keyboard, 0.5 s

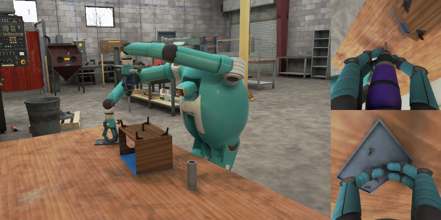R -351 552 1752, 0 100 -10, 80 -6 -59, 7, tips 0 -13 130, 12 11 131, -12 11 130. L -217 228 1675, -3 100 2, -31 1 -95, 21, tips 0 19 144, 12 -19 146, -12 -17 146. Base. Camera 1319, -1 20 98, 100 3 0

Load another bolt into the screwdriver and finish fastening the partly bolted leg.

R> f6 x2 thumb 0 2 -1 index 0 -2 -1 L> x15
